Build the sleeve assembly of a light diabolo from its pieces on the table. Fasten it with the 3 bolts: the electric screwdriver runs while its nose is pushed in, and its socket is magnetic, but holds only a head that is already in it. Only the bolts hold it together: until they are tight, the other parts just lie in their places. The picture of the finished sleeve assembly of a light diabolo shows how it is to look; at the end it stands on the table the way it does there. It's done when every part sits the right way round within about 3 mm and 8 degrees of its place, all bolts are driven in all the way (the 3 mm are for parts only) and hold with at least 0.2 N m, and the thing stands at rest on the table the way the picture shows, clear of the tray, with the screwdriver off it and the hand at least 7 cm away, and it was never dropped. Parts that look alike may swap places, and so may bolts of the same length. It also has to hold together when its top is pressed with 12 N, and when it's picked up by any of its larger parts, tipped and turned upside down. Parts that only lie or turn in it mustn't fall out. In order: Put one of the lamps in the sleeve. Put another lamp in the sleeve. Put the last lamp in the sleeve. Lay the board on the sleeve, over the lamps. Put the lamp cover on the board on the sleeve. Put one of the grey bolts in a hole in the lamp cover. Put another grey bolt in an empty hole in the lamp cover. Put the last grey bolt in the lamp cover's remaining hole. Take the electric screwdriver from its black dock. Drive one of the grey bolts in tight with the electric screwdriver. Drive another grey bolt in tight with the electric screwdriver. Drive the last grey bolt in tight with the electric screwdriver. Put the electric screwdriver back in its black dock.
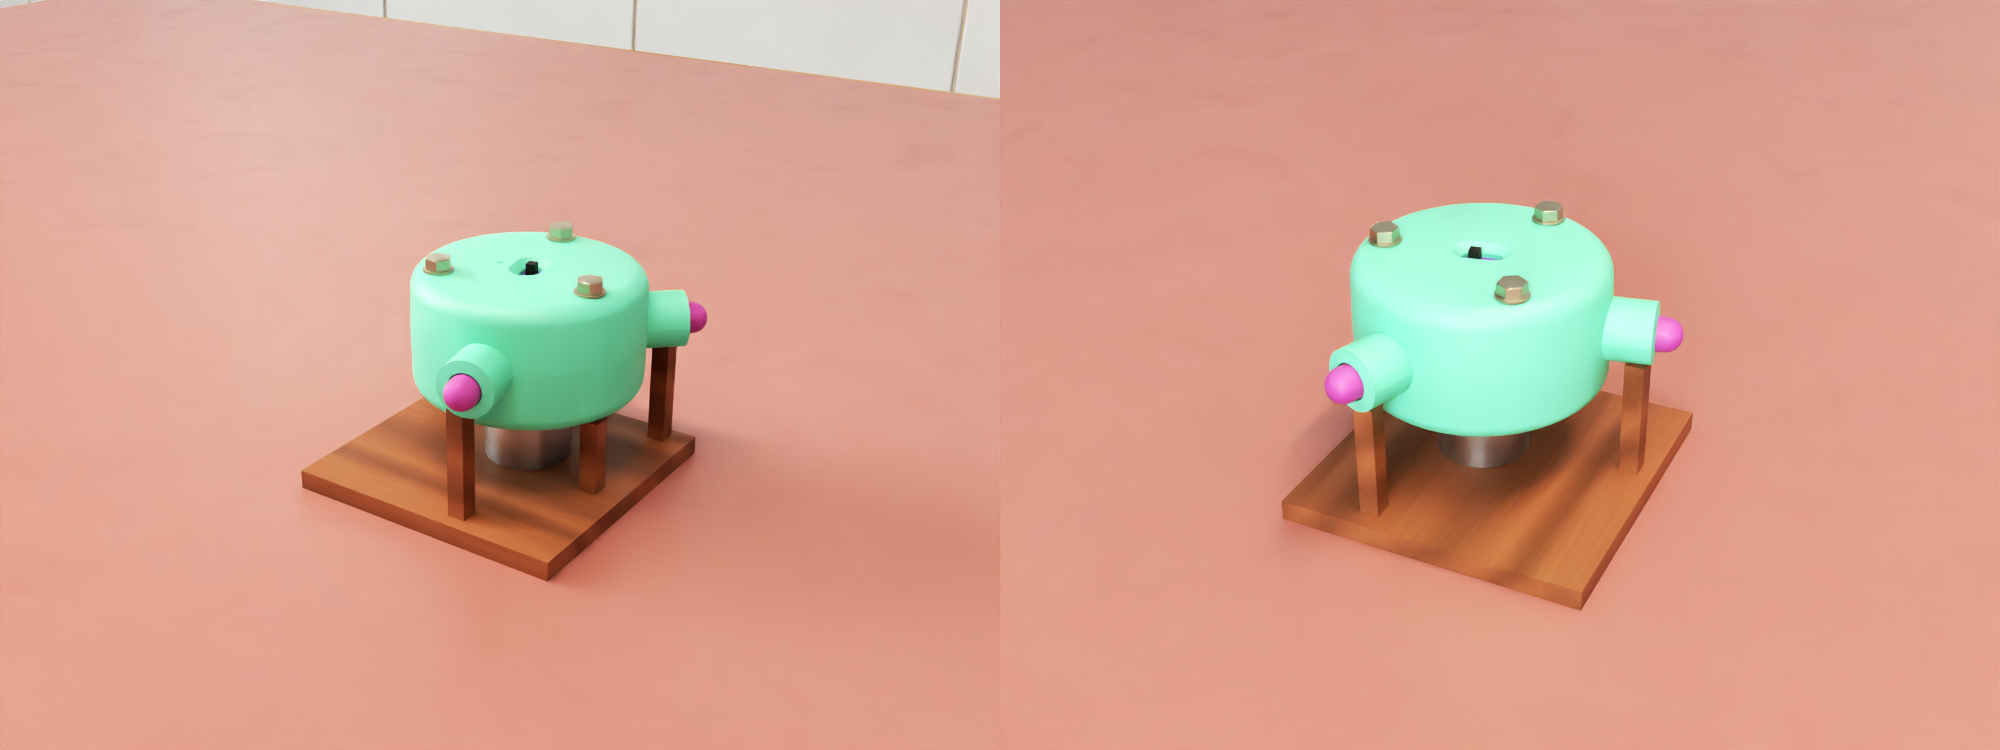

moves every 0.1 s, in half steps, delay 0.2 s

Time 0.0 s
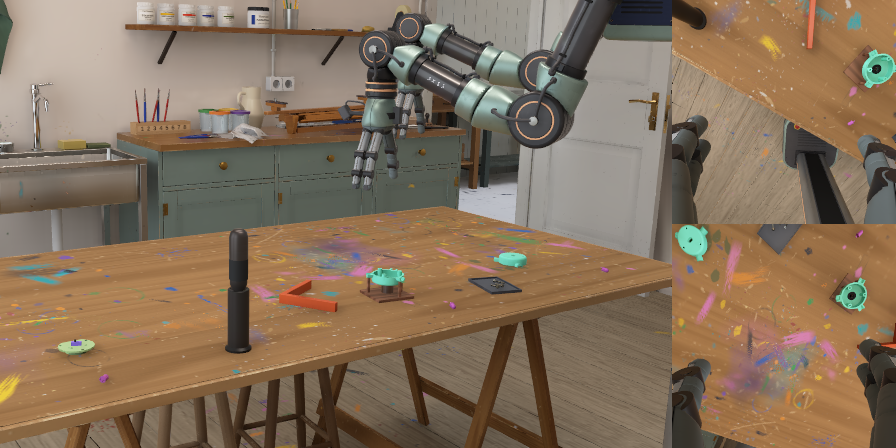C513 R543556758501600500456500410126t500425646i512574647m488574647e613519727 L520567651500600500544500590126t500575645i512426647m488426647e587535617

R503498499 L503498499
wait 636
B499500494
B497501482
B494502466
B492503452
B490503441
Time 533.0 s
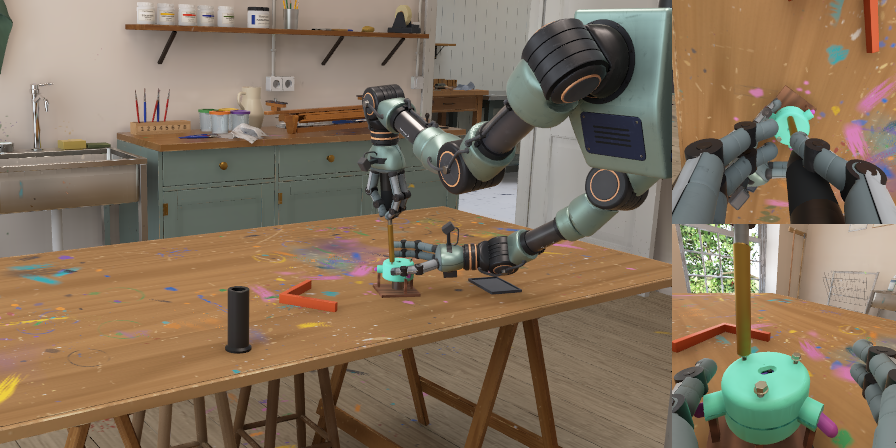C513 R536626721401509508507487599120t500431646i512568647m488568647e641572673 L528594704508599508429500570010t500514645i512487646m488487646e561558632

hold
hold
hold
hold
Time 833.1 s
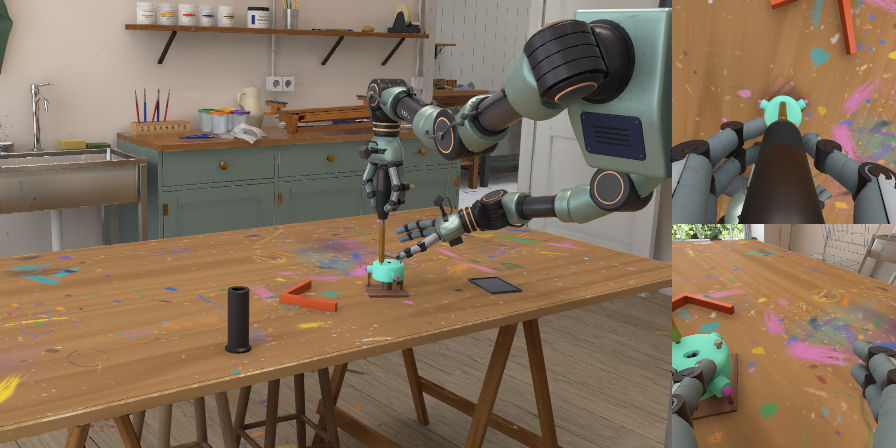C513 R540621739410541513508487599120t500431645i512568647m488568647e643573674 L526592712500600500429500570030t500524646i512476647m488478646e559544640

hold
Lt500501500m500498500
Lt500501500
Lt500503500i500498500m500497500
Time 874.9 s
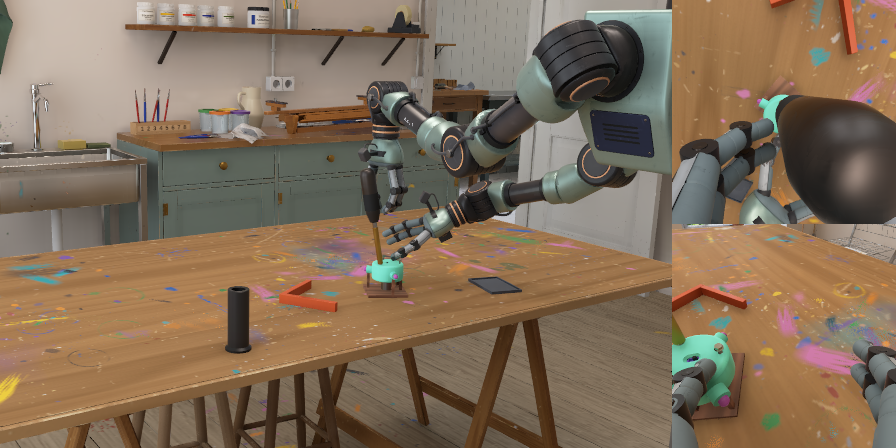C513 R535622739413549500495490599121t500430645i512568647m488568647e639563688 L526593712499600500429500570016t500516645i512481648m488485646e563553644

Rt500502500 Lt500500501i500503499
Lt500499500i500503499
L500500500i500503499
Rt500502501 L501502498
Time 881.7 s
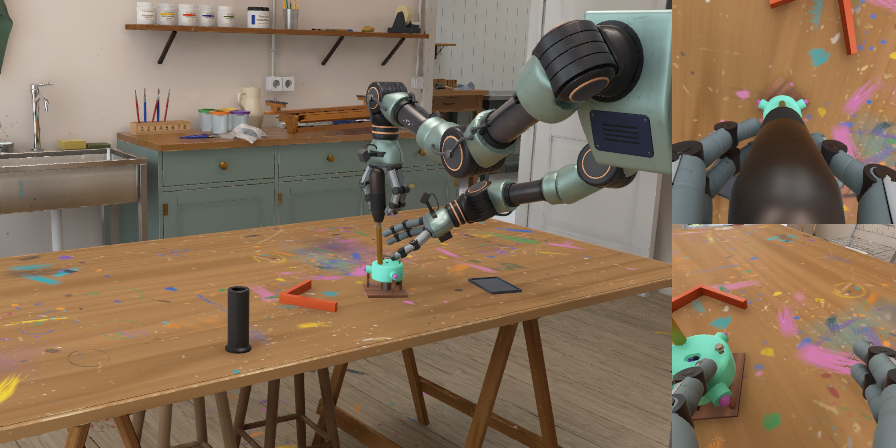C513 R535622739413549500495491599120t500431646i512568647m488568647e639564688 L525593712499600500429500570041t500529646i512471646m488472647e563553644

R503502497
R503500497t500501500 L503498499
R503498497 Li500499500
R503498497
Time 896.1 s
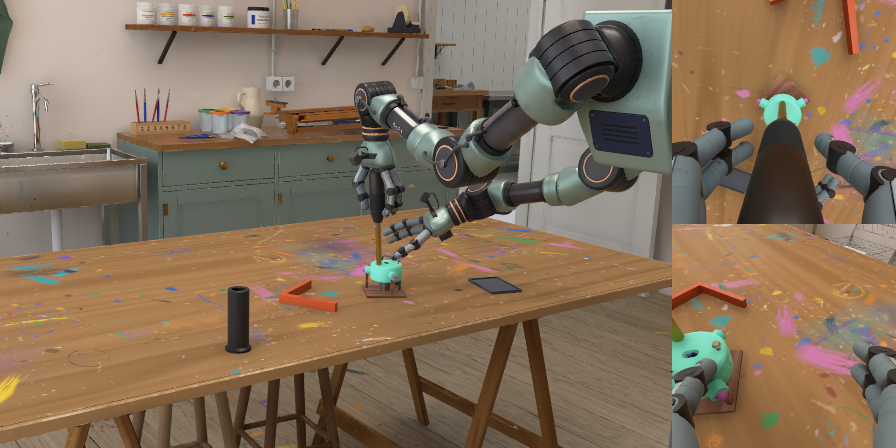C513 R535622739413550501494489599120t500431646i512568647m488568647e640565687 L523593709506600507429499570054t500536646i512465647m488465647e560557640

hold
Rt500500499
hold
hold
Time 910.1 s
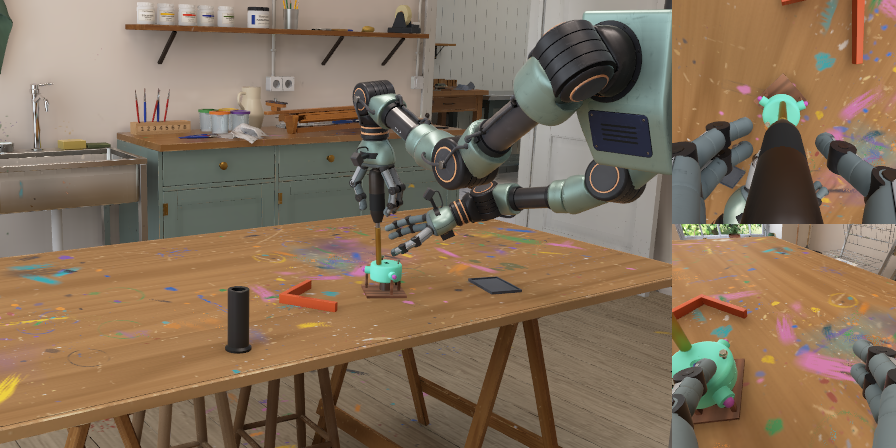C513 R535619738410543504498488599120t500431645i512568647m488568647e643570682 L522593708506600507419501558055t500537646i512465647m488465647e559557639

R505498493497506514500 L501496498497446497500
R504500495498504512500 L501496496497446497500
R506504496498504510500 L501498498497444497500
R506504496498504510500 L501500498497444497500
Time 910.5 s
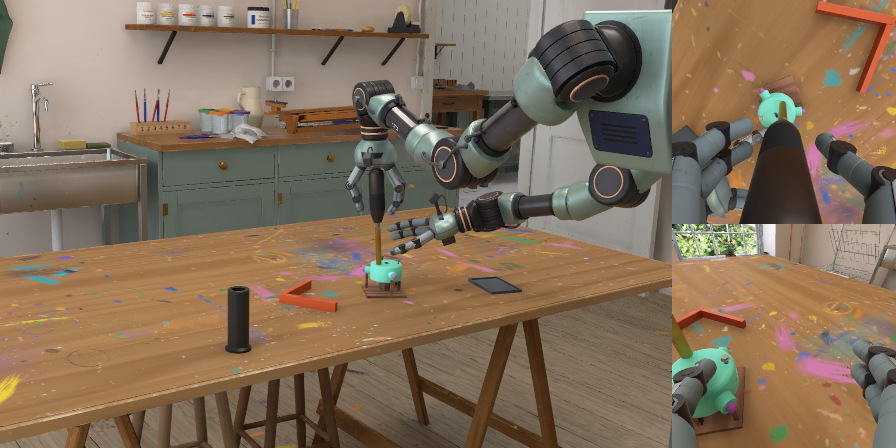C513 R536619737406534506503491600120t500431645i512568647m488568647e644572680 L522592708506600507403504524055t500537646i512465647m488465647e559557639

R506506496 L503498499497444497500
R505504498 L503498499497446497500
R502502501 L503498497495446496500
L503496497497446497500
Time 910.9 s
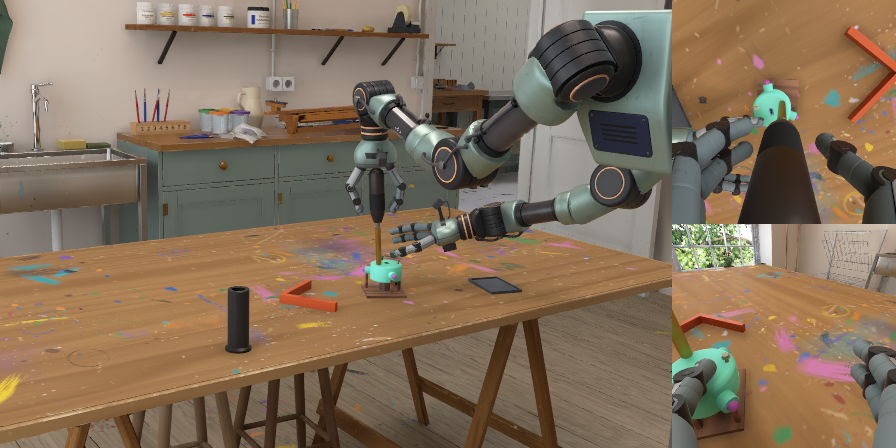C513 R536621736405529508506492600120t500431645i512568647m488568647e645573680 L522592708506600507401507484055t500537646i512465647m488465647e559558639

L505496498498446495500
L505498498498446495500
L503498497497456497500
L503498497498464499500
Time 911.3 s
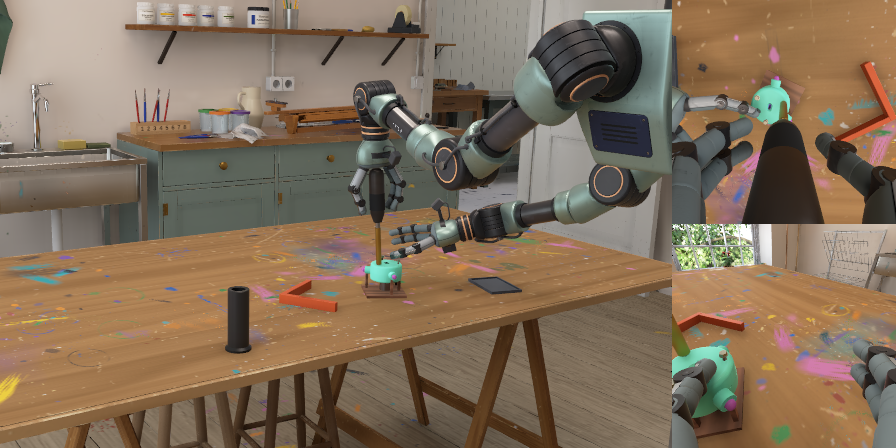C513 R536621737405529508506492600120t500431645i512568647m488568647e645572681 L523592708506600507415509448055t500537646i512465647m488465647e560558639

L503498497498478499500
L501498496500490500500
L501496498500496500500
L501498498
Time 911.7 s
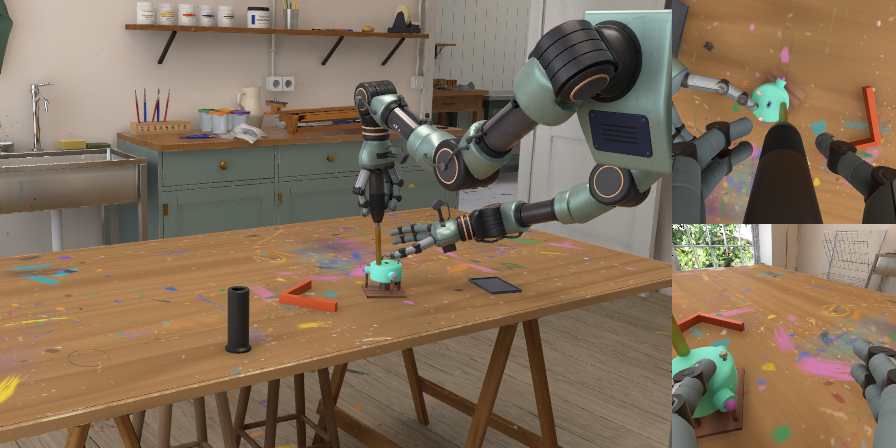C513 R536621737405529508506492600120t500431645i512568647m488568647e645572681 L523592707506600507429509430055t500537646i512465647m488465647e560558639

hold
hold
hold
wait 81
Lt500498500i500501500m500501500
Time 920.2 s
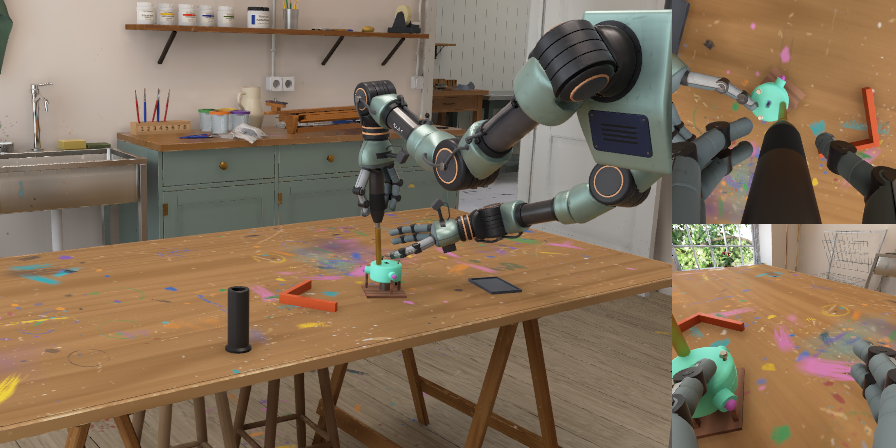C513 R536621737405529508506492600120t500431645i512568647m488568647e645572681 L523592707506600507430509429055t500537646i512465647m488465647e560558639

Lt500495499i500504499m500504499
L503500499
Lt500496500i500504500m500504500
Lt500496500i500503500m500503500
Li500503500m500503500
Lt500496500i500504500m500503500
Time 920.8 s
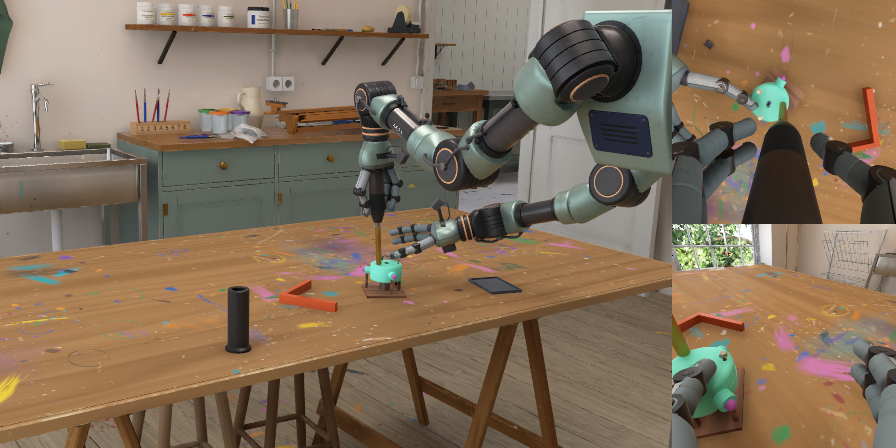C513 R536621737405529508506492600120t500431645i512568647m488568647e645572681 L523593708506600507430509429046t500532645i512469646m488469646e560558639

L501498498t500501500i500500501m500500501
Li500499500
hold
L501500498
hold
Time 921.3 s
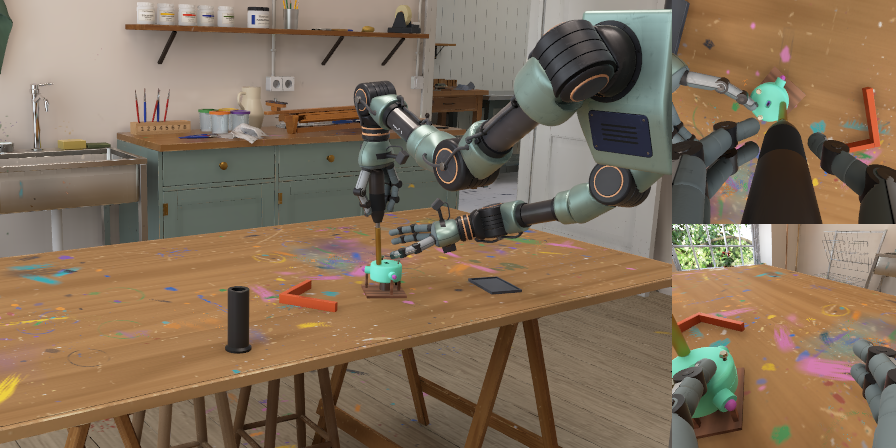C513 R536621737405529508506492600120t500431645i512568647m488568647e645572681 L523593708506600507430509429043t500530645i512471647m488470647e560558639

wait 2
L503500499
hold
L503500499
L503500499
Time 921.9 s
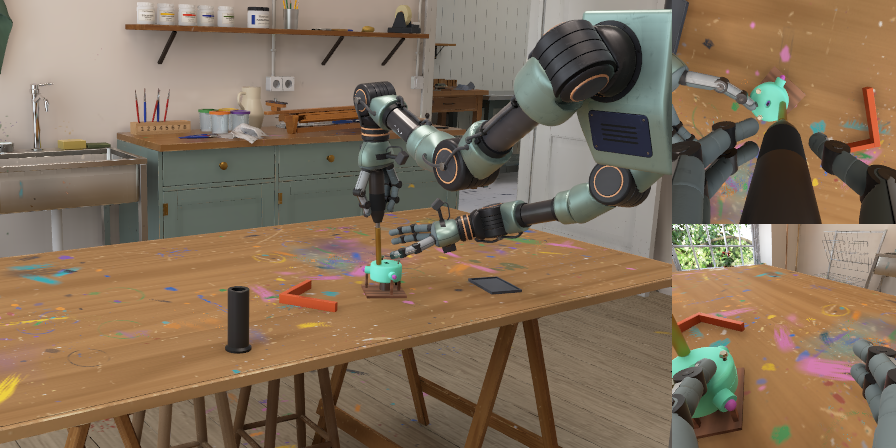C513 R536621737405529508506492600120t500431645i512568647m488568647e645572681 L522593708506600507430509429044t500531645i512470646m488470647e560558639

hold
L503500499
L503500499
hold
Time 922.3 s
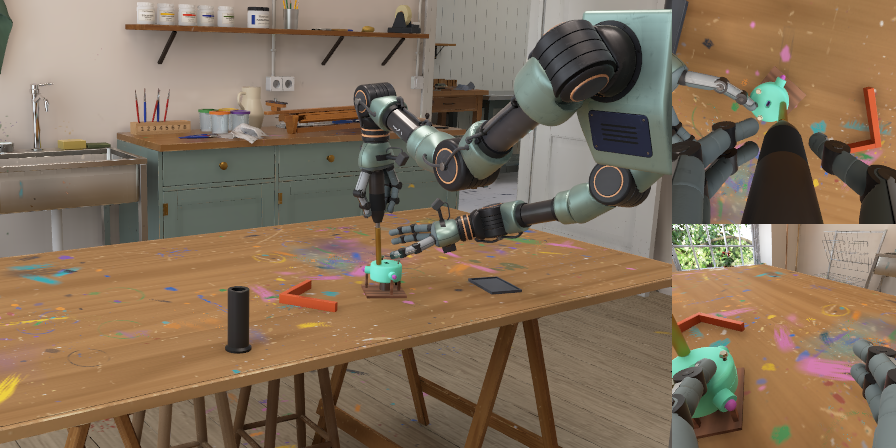C513 R536621737405529508506492600120t500431645i512568647m488568647e645572681 L523594708506600507430509429044t500531645i512470646m488470647e560558639

hold
L501500498
hold
L501500498
L503502499
hold
L503498499
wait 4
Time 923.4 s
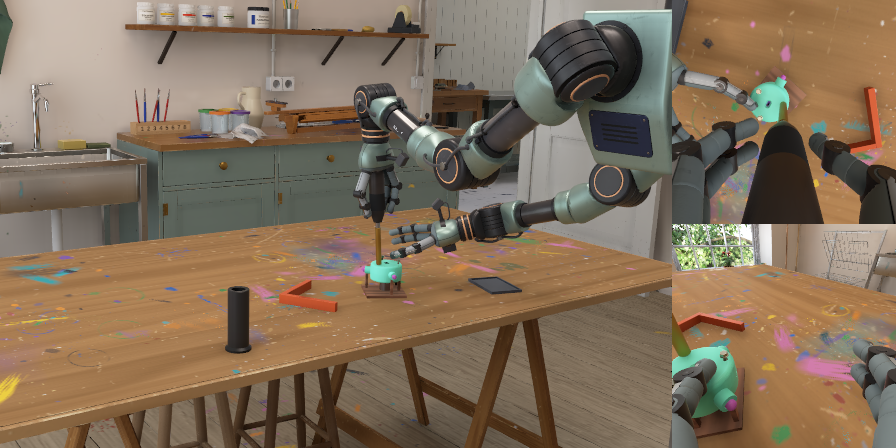C513 R536621737405529508506492600120t500431645i512568647m488568647e645572681 L523594708506600507430509429044t500531645i512470646m488470647e560558639

hold
hold
hold
hold
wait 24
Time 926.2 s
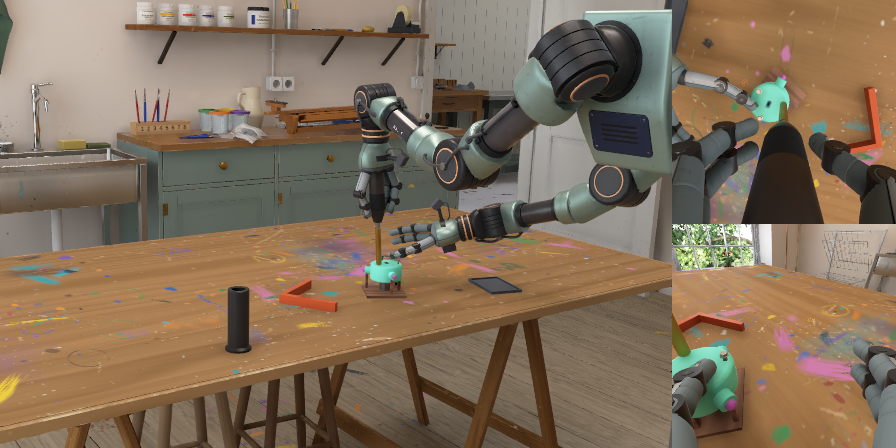C513 R536621737405529508506492600120t500431645i512568647m488568647e645572681 L523594708506600507430509429044t500531645i512470646m488470647e560558639

hold
hold
hold
hold
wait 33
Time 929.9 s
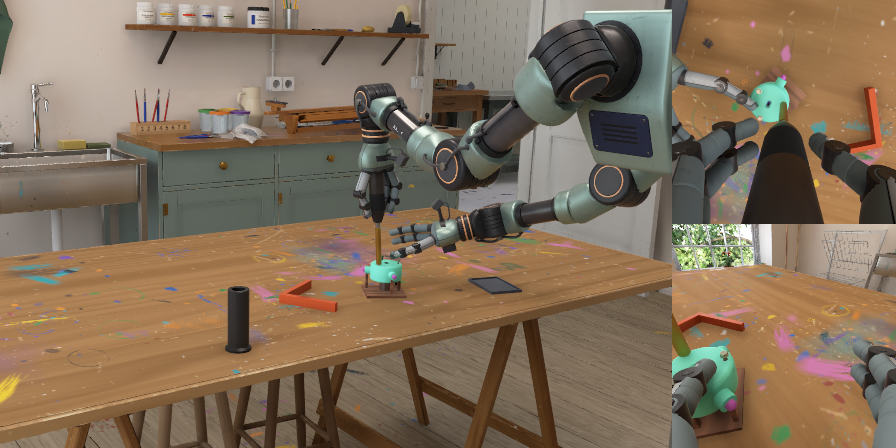C513 R536621737405529508506492600120t500431645i512568647m488568647e645572681 L523594708506600507430509429044t500531645i512470646m488470647e560558639

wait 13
Lt500497500i500503500m500504499
Lt500498500i500502500m500503499
Lt500496499i500503499m500504499
Lt500496500i500503500m500503500
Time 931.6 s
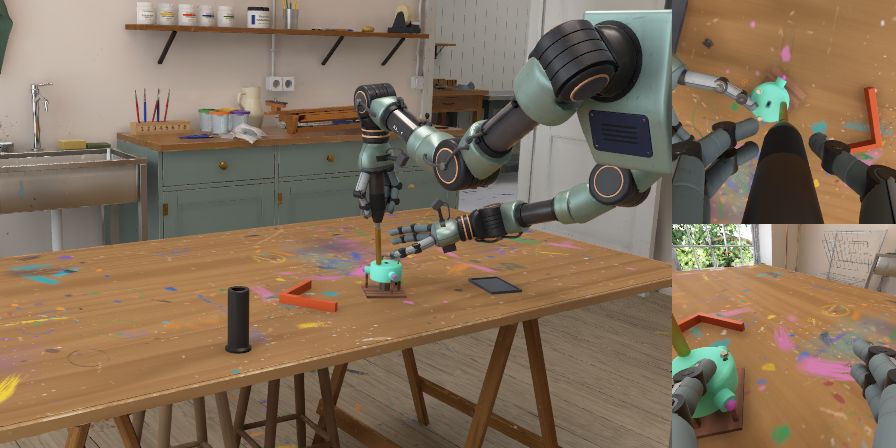C513 R536621737405529508506492600120t500431645i512568647m488568647e645572681 L523594708506600507430509429043t500530645i512471646m488471647e560558639

Lt500497500i500503500m500503500
Lt500497500
Lt500499501i500502501m500502501
Lt500499500i500501500m500501500
Lt500497500i500503500m500502500
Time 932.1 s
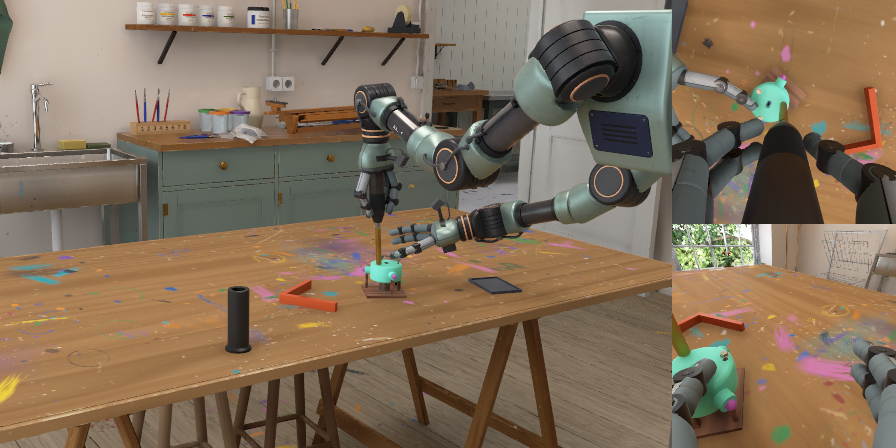C513 R536621737405529508506492600120t500431645i512568647m488568647e645572681 L523594708506600507430509429033t500525645i512475646m488475646e560558639

Lt500496499i500503499m500503499
Lt500496499
Lt500496499i500502499m500503499
Li500502500m500502500
hold
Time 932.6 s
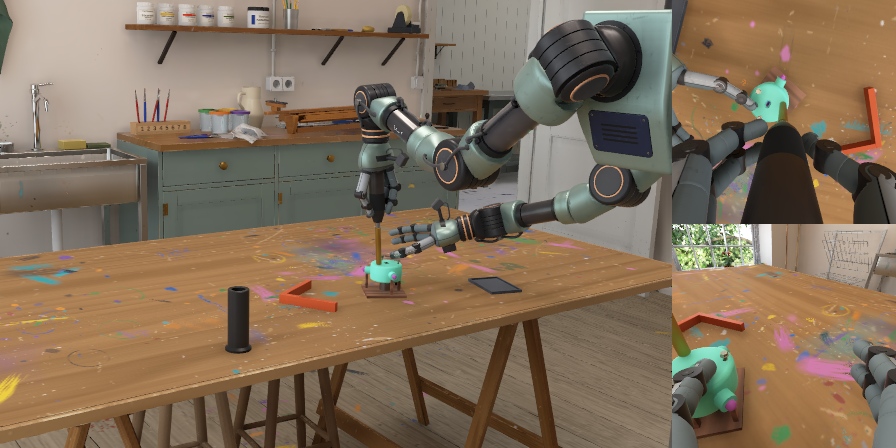C513 R536621737405529508506492600120t500431645i512568647m488568647e645572681 L523594708506600507430509429028t500523645i512478646m488478646e560558639

hold
Lm500502500
Lt500496499
hold
Li500501500
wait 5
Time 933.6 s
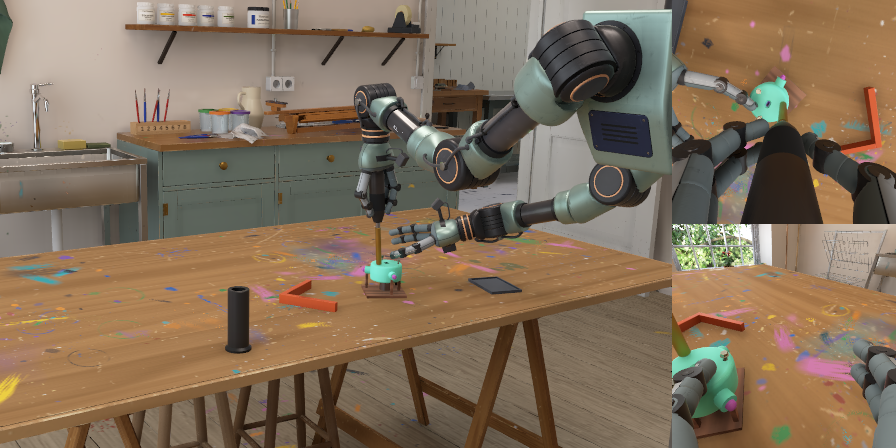C513 R536621737405529508506492600120t500431645i512568647m488568647e645572681 L523594708506600507430509429026t500522645i512479646m488479646e560558639

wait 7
L503498499
L504498499499500502500
L506498500
L506498502497500503500
L506498502497500503500
L508498503496500505500m500502499
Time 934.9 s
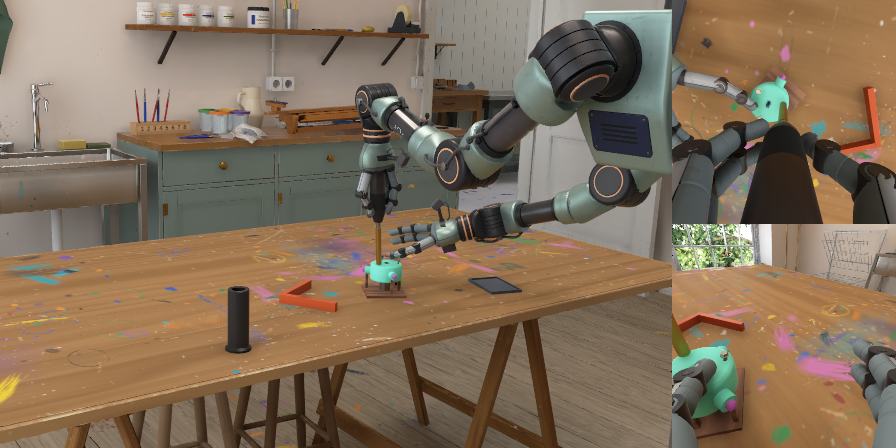C513 R536621737405529508506492600120t500431645i512568647m488568647e645572681 L523594708505600506430508429026t500522645i512479646m488479646e561558639

L508498503496500505500
L508498503497500503500i500502499m500503499
L508498501497500503500
L506496500i500502500
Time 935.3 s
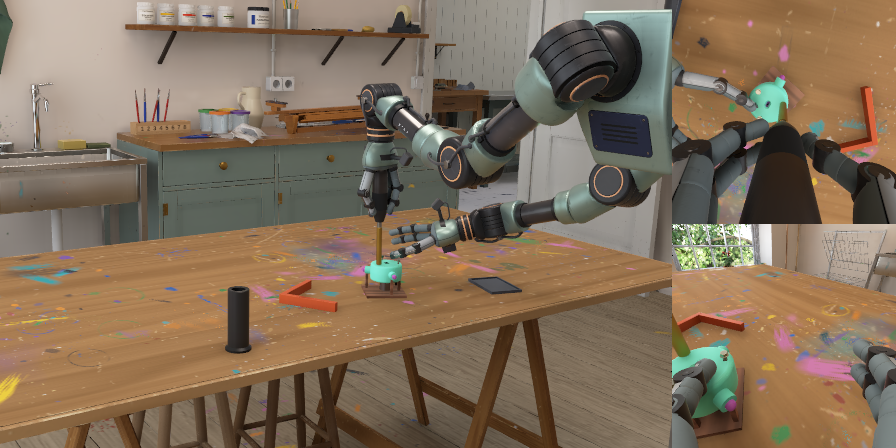C513 R536621737405529508506492600120t500431645i512568647m488568647e645572681 L524594709502600503430503429026t500522645i512479646m488479646e562557641

L504496499499500502500
L503496499499500502500
hold
hold
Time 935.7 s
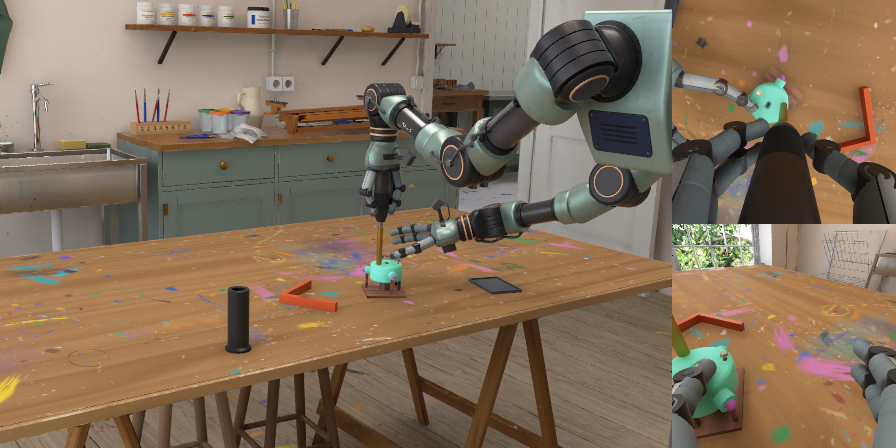C513 R536621737405529508506492600120t500431645i512568647m488568647e645572681 L525594709500600501430501429026t500522645i512479646m488479646e563556642

hold
hold
hold
hold
Li500502499
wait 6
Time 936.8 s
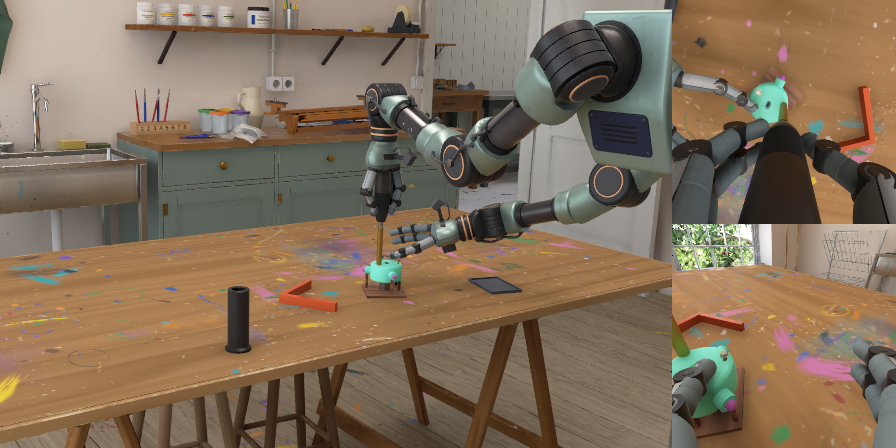C513 R536621737405529508506492600120t500431645i512568647m488568647e645572681 L525594710500600501430501429026t500522645i512479646m488479646e563556642

hold
hold
hold
hold
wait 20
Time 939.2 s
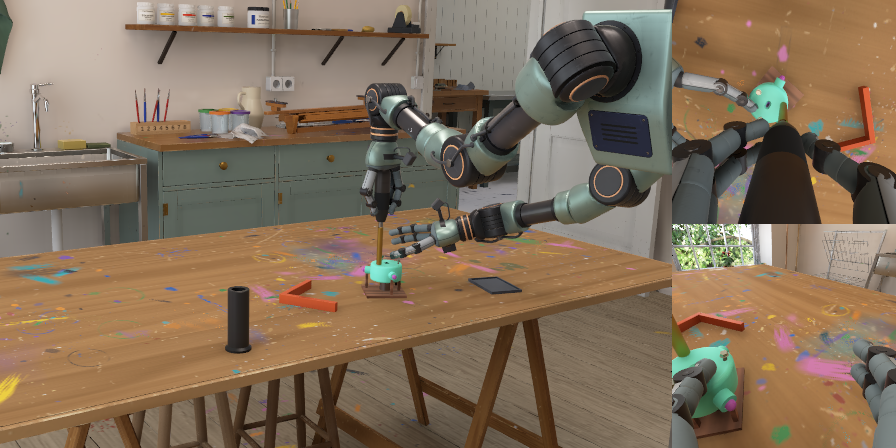C513 R536621737405529508506492600120t500431645i512568647m488568647e645572681 L525594710500600501430501429026t500522645i512479646m488479646e563556642

hold
hold
hold
hold
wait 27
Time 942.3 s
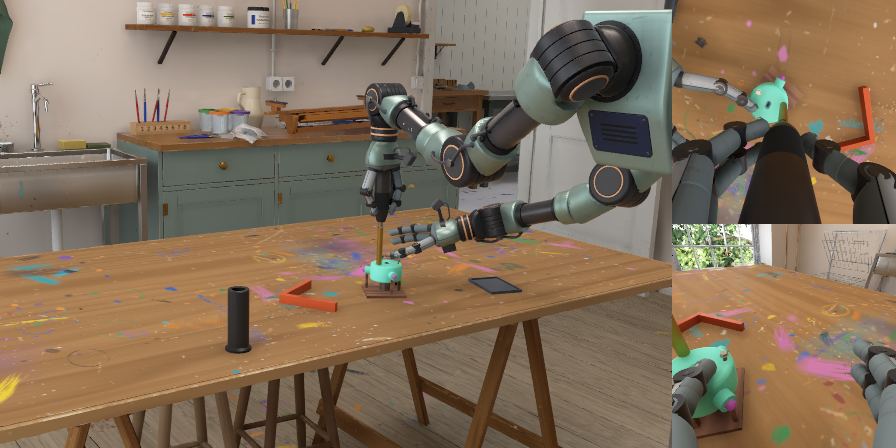C513 R536621737405529508506492600120t500431645i512568647m488568647e645572681 L525594710500600501430501429026t500522645i512479646m488479646e563556642

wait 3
R503500497
R503506497
R503510499
R503510499
R503510497
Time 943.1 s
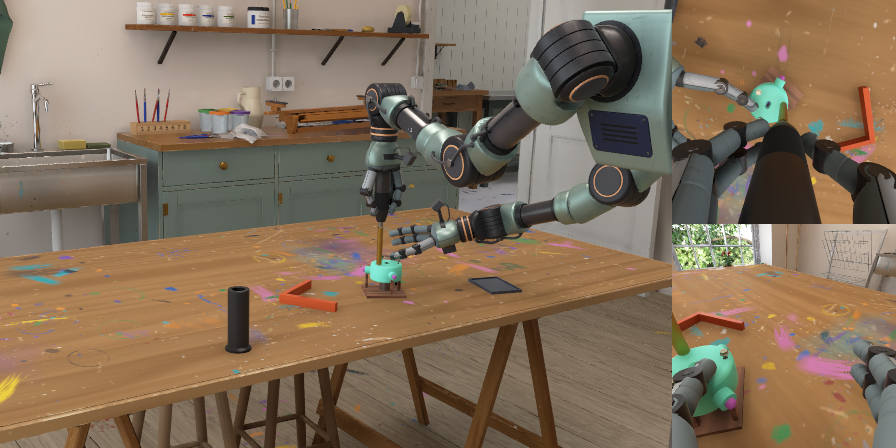C513 R536622737405529508506492600120t500431645i512568647m488568647e644572682 L525594710500600501430501429026t500522645i512479646m488479646e563556642

R504512495t500501500 Lm500502500
R504512495
hold
Lt500497500
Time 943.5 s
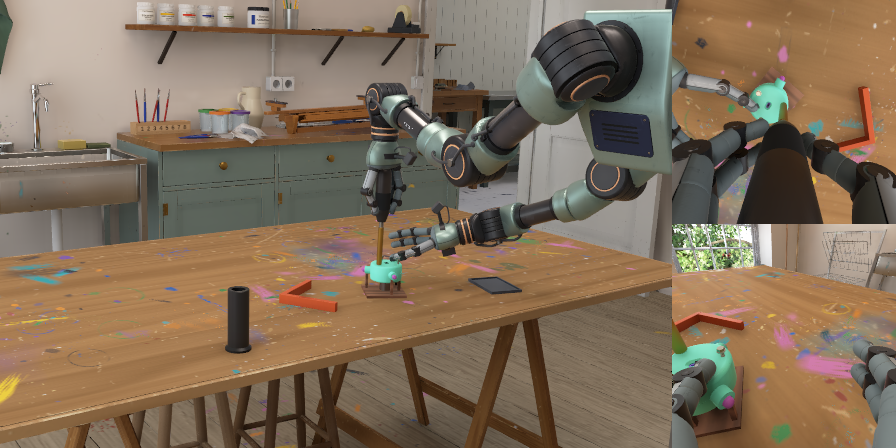C513 R536623737404528507506493600121t500430645i512568647m488568647e643569684 L525594709499600501430501429024t500521645i512479646m488480646e563556642

hold
Rt500501501 Lm500502500
Lt500497499i500503499m500503499
Li500503500
R504510495 L500500500
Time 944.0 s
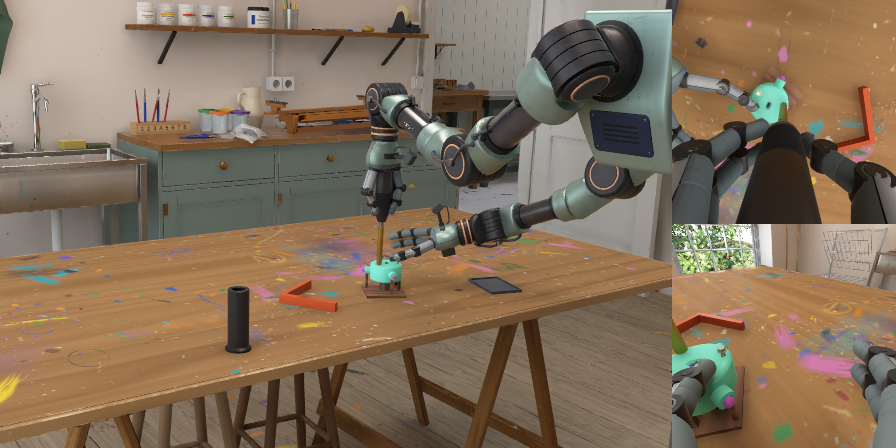C513 R536623737404528507506495600121t500430645i512568647m488568647e643569685 L525594709499600501430501429023t500520645i512479646m488480646e563556642

Rt500502500
Li500503499
hold
Lt500493498i500506498m500505499
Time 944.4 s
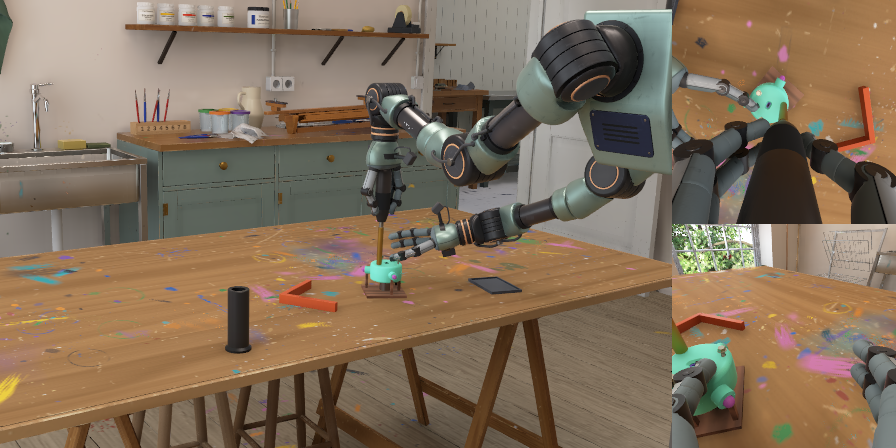C513 R536623737404528507506495600120t500431645i512568647m488568647e643568685 L525594710499600501430501429023t500520645i512480646m488481646e563556642

L501504498t500486495i500511497m500510497
L501508498t500479490i500517494m500516494
L501512498
R503512497t500501501 L501512498t500479491i500517494m500515495
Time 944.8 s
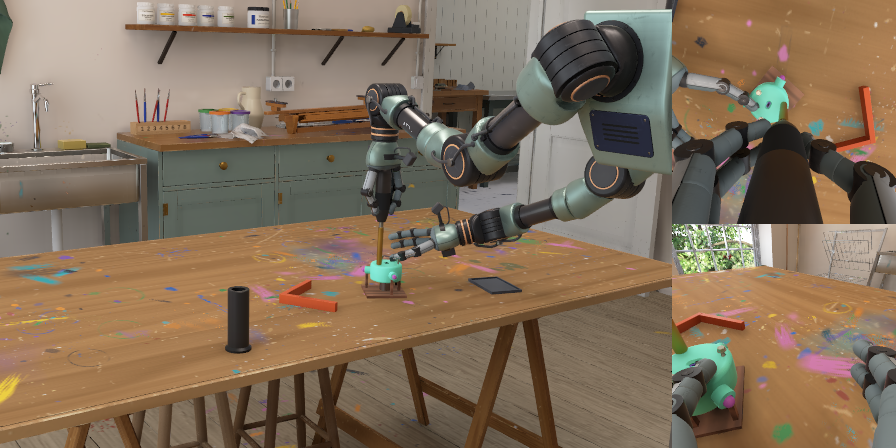C513 R536623737404528507506495600120t500431645i512568647m488568647e643568685 L525594710499600502430501429019t500518644i512481646m488483646e563556642

L501512498
Lm500515494
Lt500482492m500513495
L501510496t500483493i500516495m500512496
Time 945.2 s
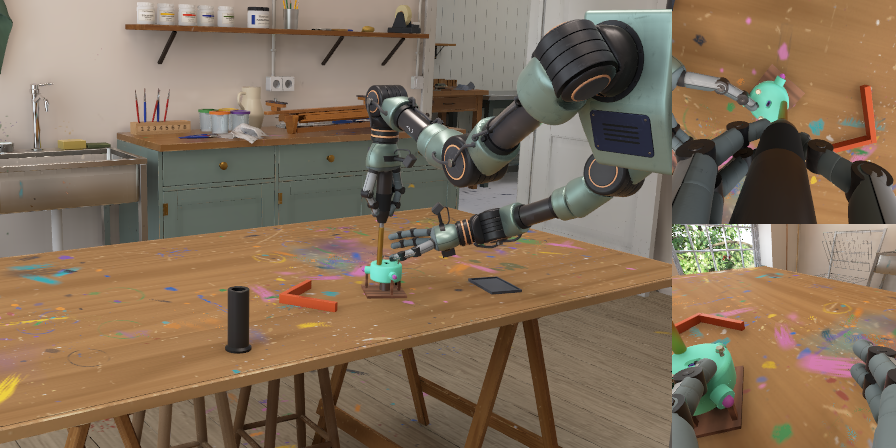C513 R536623737404528507506495600120t500431646i512568647m488568647e642568686 L525595710499600502430501429015t500516644i512481646m488485645e563557642

Lt500484493i500515495m500511496
Rt500501500 L501512496
Lt500484493
Rt500501500 L508512495t500489496i500516495m500502500
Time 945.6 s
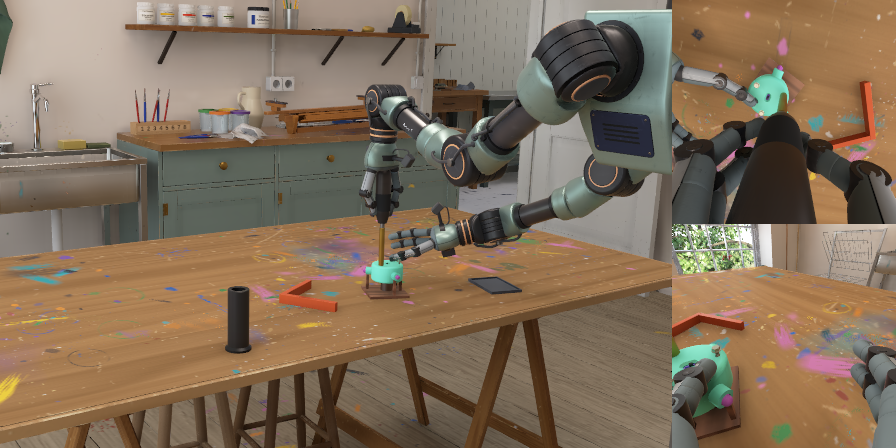C513 R536623737404528507506495600121t500430646i512568647m488568647e642568686 L524595710498600503430500429014t500515645i512478649m488490645e563556642

Lt500499500i500509496m500498502
R502498494 Lt500505503i500501500m500497502
R502502494 Lt500513505i500492502m500491503
R501504496t500499500 Li500492503m500491503
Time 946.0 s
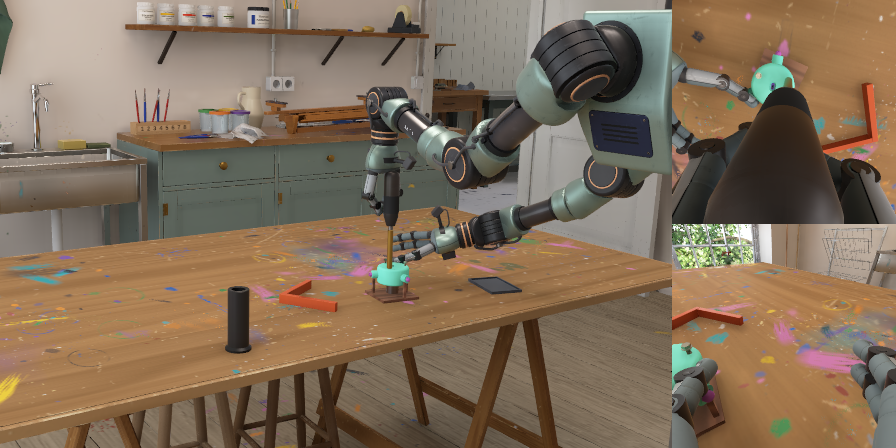C513 R536625737405529508506493600119t500432646i512568647m488568647e643568686 L525596710498600502430501429000t500505641i512492644m488494644e564557641

L503496499500500500500
Lt500503501m500497501
hold
hold
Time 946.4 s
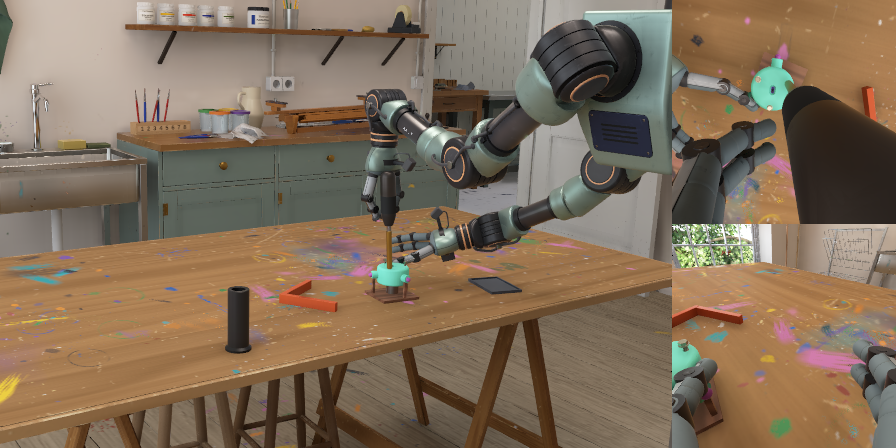C513 R536626737405529508506492600120t500431646i512568647m488568647e642566687 L525597710499600502430501429014t500516645i512485647m488485646e564557641

L501498498
R506500496
R506504496
Rt500499499
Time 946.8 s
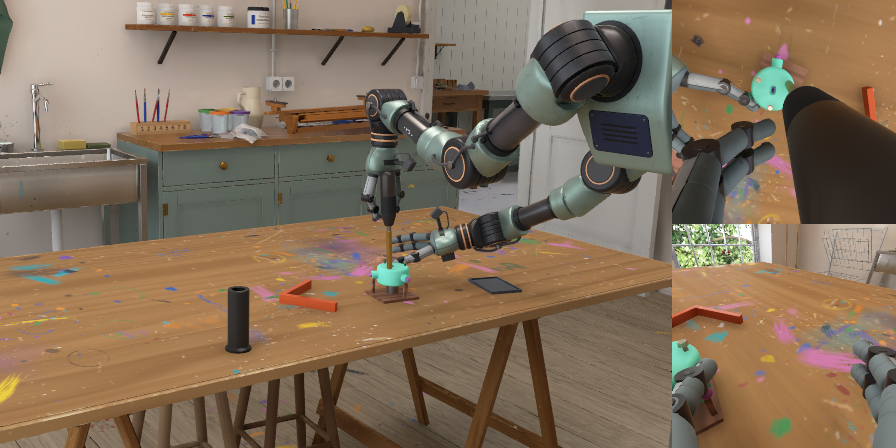C513 R536626737405529508506493600120t500431646i512568647m488568647e642566687 L525597710499600501430501429015t500516645i512485647m488485647e564557641

R506506496
R504506495t500498499 L501502498
R506506496 L501502498
R507506494 L501504498
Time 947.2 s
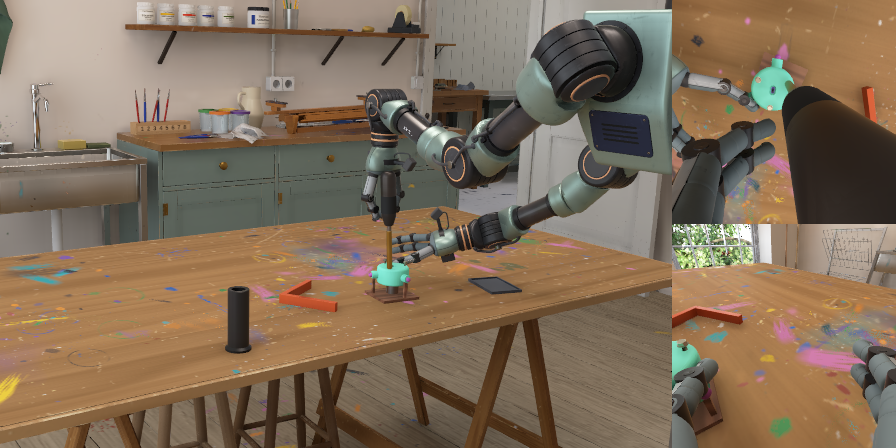C513 R536627737404528508506493600119t500432645i512568647m488568647e640564689 L525597710499600501430501429015t500516645i512485647m488485647e564557641

R508508495 L501502498
Rt500497500 L501502498
L501502498
hold
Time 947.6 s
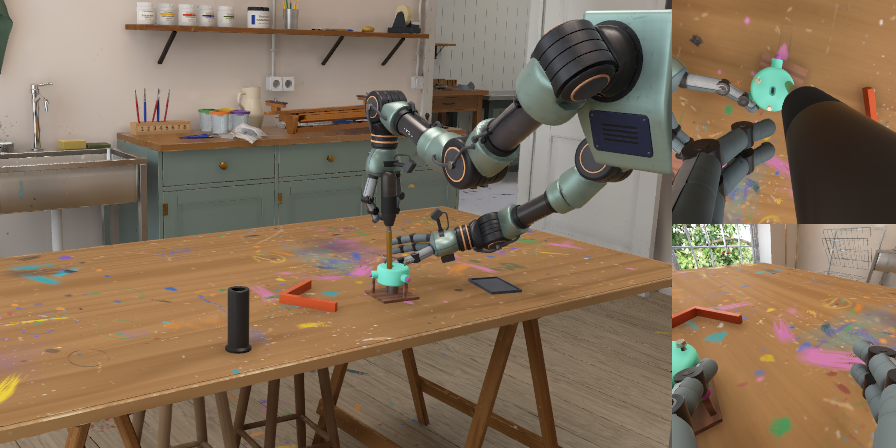C513 R536627737404528508506494600119t500432645i512568647m488568647e639561691 L525598710499600501430501429015t500516645i512485647m488485647e564557641

hold
Rt500498499
hold
Re496494505
